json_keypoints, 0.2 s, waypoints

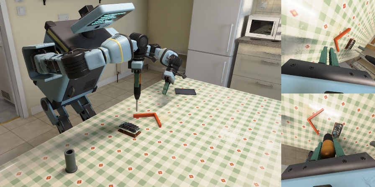R 491 -19 1010, 0 0 -100, 50 -87 0, 34. L 497 256 865, 5 -59 -80, 15 -79 59, 8. Base. Camera 1109 -865 1429, -52 74 -41, 81 59 3
{"right": {"points": [491.1, -19.3, 1129.7, 477.9, 4.4, 1009.7, 505.0, -42.6, 1009.7]}, "left": {"points": [491.2, 327.2, 961.4, 499.0, 244.9, 873.3, 494.6, 267.3, 856.5]}, "base": [0.0, 0.0, 0.000]}

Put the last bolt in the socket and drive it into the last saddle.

{"right": {"points": [490.8, -19.2, 1131.0, 486.2, -10.4, 1011.0, 496.2, -27.7, 1011.0]}, "left": {"points": [490.2, 351.3, 961.6, 500.3, 272.3, 870.6, 491.3, 294.9, 854.6]}, "base": [0.0, -0.2, 0.000]}
